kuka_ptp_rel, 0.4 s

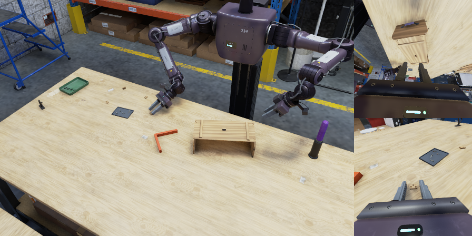R joints 61 63 -125 108 48 -69 -92, 482 -374 24, 73 -46 -50, -53 -85 0, 34. L joints 113 73 -110 94 -70 42 34, 494 292 262, 6 -64 -76, 100 8 1, 30. Torso joints 706. Base. Camera 1622 500 1189, -64 -40 -65, -49 87 -4

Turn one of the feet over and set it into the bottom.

R: PTP_REL {A1 -0.81, A2 -0.43, A3 0.35, A4 -1.08, A5 -0.88, A6 0.67, A7 0.94}
R: GRIP(0.3)
